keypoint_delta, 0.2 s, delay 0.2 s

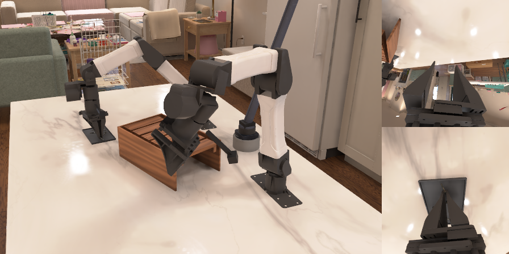R -353 667 1465, 3 100 -4, -82 0 -58, 6. L -38 486 883, -56 81 19, -33 -1 -95, 45. Camera 1443, 0 40 92, 100 0 0

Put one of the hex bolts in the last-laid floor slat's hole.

R499498500496500496503500502 L500500500
